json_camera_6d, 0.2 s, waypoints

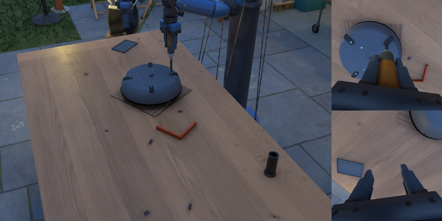R -203 -466 2060, 0 81 58, -10 58 -81, 60. L 24 -307 1841, 3 81 59, 69 41 -60, 34. Base. Camera 1855, -1 -81 -59
{"right": {"position": [-0.203, -0.466, 2.060], "rotation": [0.995, 0.057, -0.079, -0.098, 0.582, -0.808], "gripper": 0.060}, "left": {"position": [0.024, -0.307, 1.841], "rotation": [0.728, -0.420, 0.542, 0.685, 0.414, -0.600], "gripper": 0.034}, "base": [0.000, 0.000, 0.000]}

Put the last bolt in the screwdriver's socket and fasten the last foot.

{"right": {"position": [-0.204, -0.466, 2.060], "rotation": [0.995, 0.057, -0.079, -0.097, 0.582, -0.808], "gripper": 0.060}, "left": {"position": [0.022, -0.306, 1.844], "rotation": [0.730, -0.417, 0.542, 0.684, 0.422, -0.596], "gripper": 0.022}, "base": [0.000, 0.000, 0.000]}
